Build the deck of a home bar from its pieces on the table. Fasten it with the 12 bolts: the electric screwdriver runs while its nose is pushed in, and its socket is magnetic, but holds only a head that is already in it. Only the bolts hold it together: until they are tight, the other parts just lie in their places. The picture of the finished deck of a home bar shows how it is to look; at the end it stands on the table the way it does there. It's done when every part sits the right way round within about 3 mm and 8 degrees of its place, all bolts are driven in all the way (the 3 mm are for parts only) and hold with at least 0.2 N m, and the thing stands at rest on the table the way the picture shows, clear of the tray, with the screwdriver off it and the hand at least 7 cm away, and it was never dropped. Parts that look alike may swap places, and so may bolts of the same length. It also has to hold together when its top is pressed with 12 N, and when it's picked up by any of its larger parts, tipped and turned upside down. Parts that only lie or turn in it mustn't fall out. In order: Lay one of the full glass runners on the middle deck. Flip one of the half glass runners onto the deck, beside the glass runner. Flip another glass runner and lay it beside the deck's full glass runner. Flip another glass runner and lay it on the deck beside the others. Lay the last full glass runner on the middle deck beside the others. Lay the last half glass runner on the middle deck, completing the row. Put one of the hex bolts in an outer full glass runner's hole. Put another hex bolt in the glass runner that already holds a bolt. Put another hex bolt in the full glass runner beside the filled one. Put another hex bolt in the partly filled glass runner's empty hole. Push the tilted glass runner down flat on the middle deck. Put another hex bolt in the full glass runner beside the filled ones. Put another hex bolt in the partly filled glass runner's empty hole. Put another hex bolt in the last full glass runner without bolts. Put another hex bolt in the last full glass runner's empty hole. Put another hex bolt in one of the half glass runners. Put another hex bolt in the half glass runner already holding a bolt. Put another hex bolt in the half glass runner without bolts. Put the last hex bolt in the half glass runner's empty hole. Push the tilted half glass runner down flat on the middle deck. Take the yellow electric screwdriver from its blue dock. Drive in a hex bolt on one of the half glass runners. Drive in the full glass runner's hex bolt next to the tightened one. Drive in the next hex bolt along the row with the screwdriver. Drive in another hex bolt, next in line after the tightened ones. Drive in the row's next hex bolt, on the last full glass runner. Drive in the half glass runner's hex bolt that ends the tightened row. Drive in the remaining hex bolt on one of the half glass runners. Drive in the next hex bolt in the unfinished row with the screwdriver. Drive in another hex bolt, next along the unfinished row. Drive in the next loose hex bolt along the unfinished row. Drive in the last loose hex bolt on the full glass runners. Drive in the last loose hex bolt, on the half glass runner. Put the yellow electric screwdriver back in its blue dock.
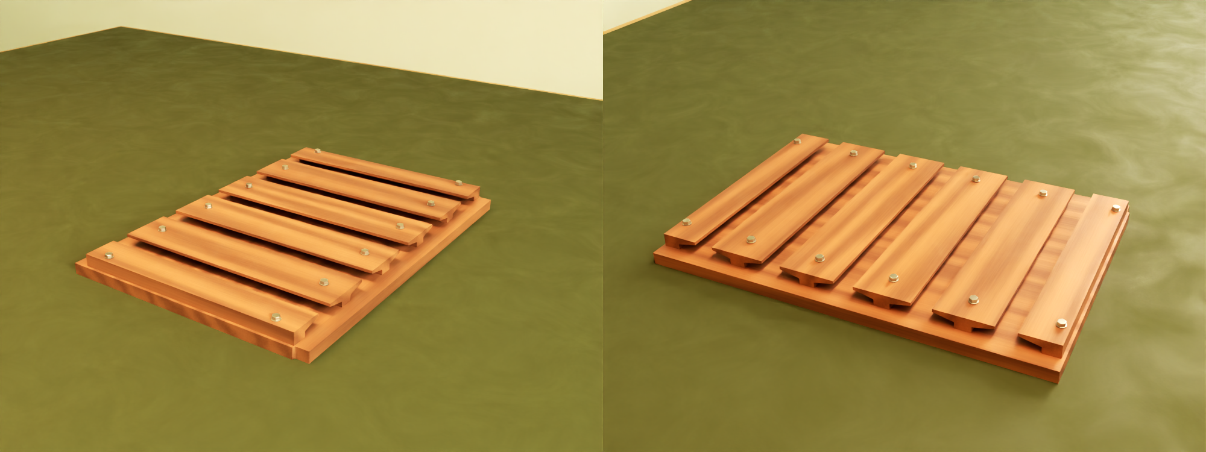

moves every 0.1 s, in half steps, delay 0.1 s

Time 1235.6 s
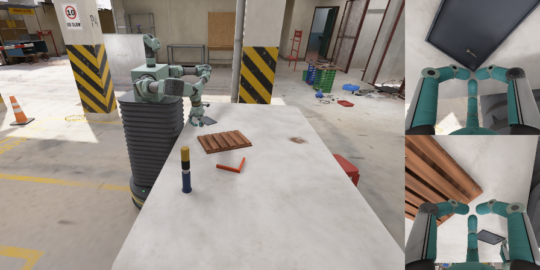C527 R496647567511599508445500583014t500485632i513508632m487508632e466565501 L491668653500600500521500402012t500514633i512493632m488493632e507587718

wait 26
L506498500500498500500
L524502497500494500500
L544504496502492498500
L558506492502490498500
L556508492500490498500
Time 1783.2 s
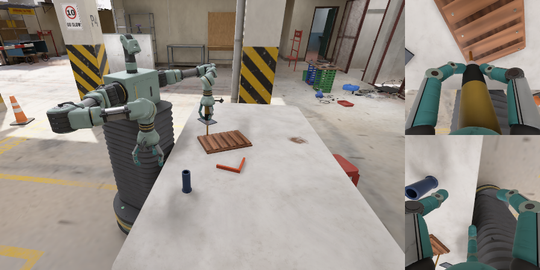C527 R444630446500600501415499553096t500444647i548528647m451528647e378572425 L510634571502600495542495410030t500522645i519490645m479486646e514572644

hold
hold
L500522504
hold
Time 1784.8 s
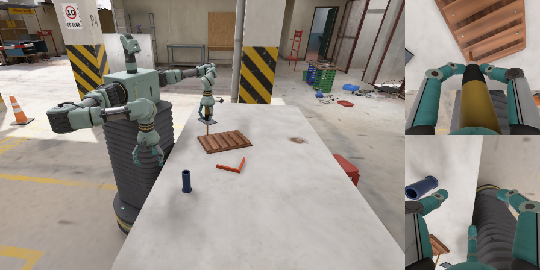C527 R445630446500600501415499553096t500444647i548528647m451528647e378572425 L510634571502600495543495410030t500523645i518489645m479487646e514572644

hold
hold
hold
hold
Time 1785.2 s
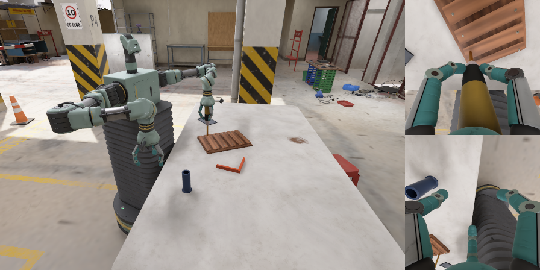C527 R444630446500600501415499553096t500444647i548528647m451528647e378572425 L510634571502600495542495410030t500523645i519490645m479486646e514572644

hold
hold
hold
hold
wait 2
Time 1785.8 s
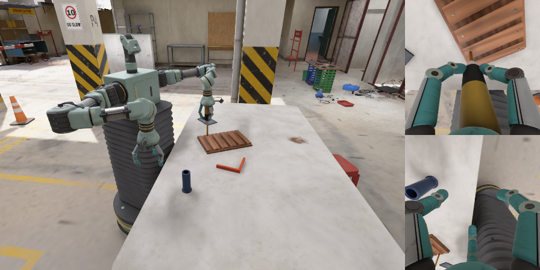C527 R444630446500600501415499553096t500444647i548528647m451528647e378572425 L510634571502600495542495410030t500523645i519490645m479486646e514572644

hold
hold
hold
L496516500502500498500
L488508496506500494500
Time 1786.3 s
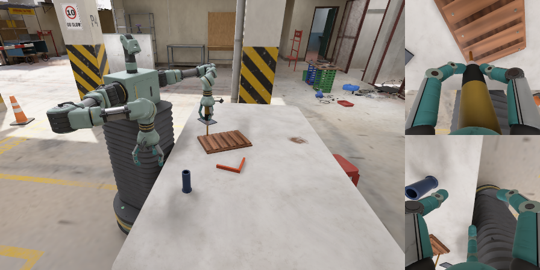C527 R444630446500600501415499553096t500444647i548528647m451528647e378572425 L510634571502600495542495410030t500523645i519490645m479486646e514572644

L480502487513500486500
L471500479519500481500
L465500473523500475500m539524468
L459502466527500471500i464520471
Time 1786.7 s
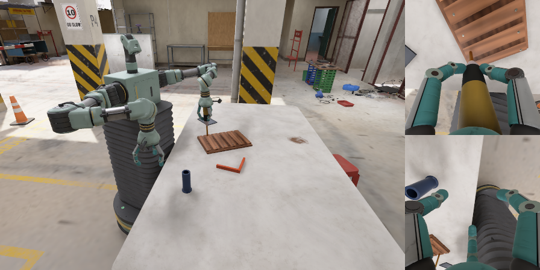C527 R445630446499600501415499553096t500444647i548528647m451528647e378572425 L508634569508600502542498409030t500523645i519490645m479486646e515570639

L459504464529500469500
L459508464529500469500
L461510469527500471500
L467512471525500475500
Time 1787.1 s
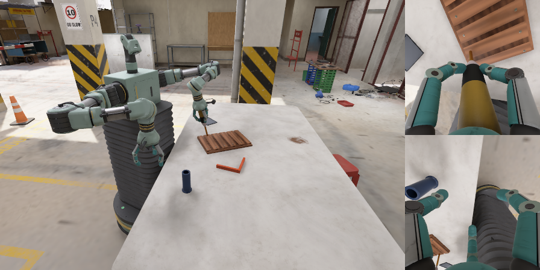C527 R445630446500600501415499553096t500444647i548528647m451528647e377572425 L502634564523596516543505410030t500523645i519490645m480486646e518565619

L473508477519502479500
L481502483513500484500
L486492491506500492500
L494484496500500498500
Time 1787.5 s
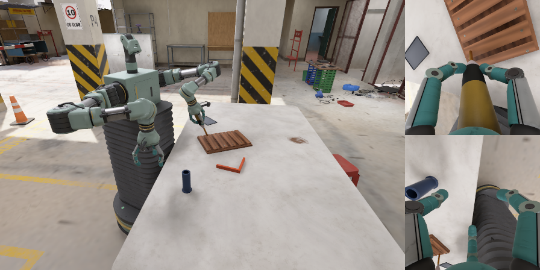C527 R445630446500600501415499553096t500444647i548528647m451528647e377572425 L499636560534590526543510410030t500523645i519490645m480486646e517562601

L498476504494500506500
L502470508490502510500
L501464514483502515500m538525469
L497462520479500521500i463519471
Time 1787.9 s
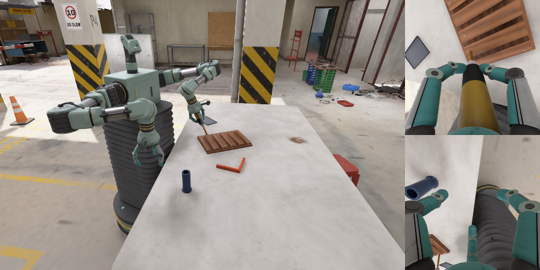C527 R445630446500600501415499553096t500444647i548528647m451528647e377572425 L498633560532592524543509410030t500523645i519490645m480486646e517561601

L491464524473500527500
L483470529471500531500m538525468
L479478531469500533500
L479482533469500533500
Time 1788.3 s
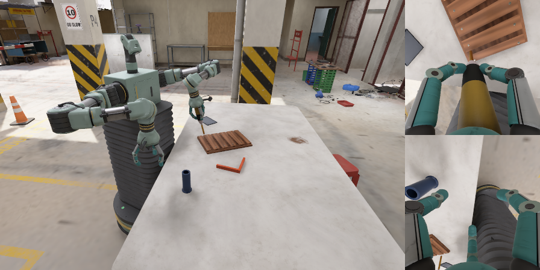C527 R445630446500600501415499553096t500444647i548528647m451528647e377572425 L497629563519598511542502409030t500523645i519490645m480486646e518562616

L481488529471500529500
L483490523477500523500
L487494516483500515500
Lm538526468
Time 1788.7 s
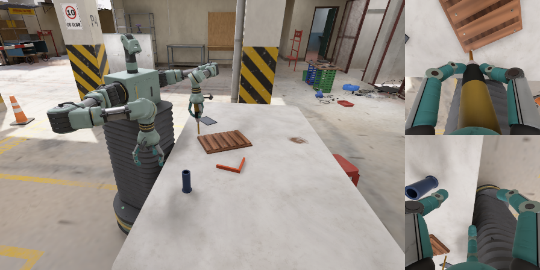C527 R445630446500600501415499553096t500444647i548528647m451528647e377572425 L494627567504600497542495409030t500523645i519490645m480486646e517568633

hold
hold
hold
hold
hold
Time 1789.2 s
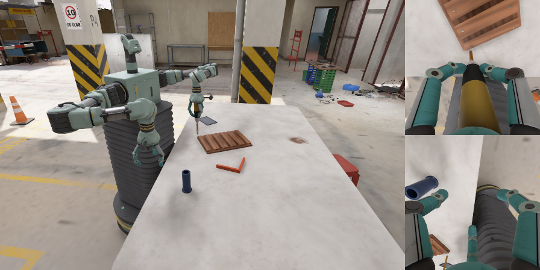C527 R445630446500600501415499553096t500444647i548528647m451528647e377572425 L493627567502600494542494409030t500523645i519490645m479486646e516570636

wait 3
L500496502
L510502502
L516508505498500500500
L516510507496500500500
L510510506
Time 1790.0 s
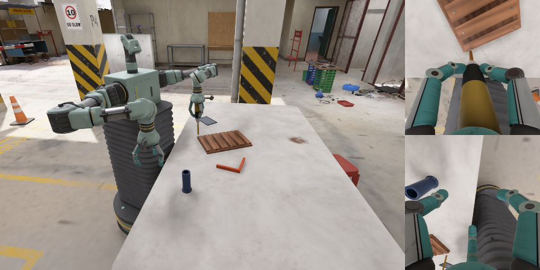C527 R445630446500600501415499553096t500444647i548528647m451528647e377572425 L495628567502600494542494410030t500523645i519490645m479486646e516570637

L504508506
L500506504
hold
hold
